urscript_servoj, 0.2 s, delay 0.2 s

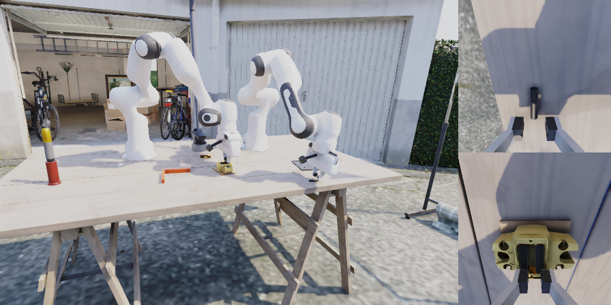R joints 21 28 25 130 -26 26 -29, 410 37 62, 0 1 -100, -100 -9 0, 15. L joints 21 41 -25 112 42 38 51, 657 384 30, -1 -14 -99, -99 11 0, 26. Camera 1570 -379 448, -90 33 -28, 34 94 2
servoj([0.3583, 0.4898, 0.4408, 2.2693, -0.4508, 0.4557, -0.5034]) # right
rq_move(207) # right
servoj([0.3737, 0.7194, -0.4323, 1.9464, 0.7273, 0.6636, 0.8915]) # left
rq_move(172) # left

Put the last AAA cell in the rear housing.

servoj([0.3765, 0.4884, 0.4254, 2.2608, -0.4668, 0.4725, -0.4851]) # right
rq_move(255) # right
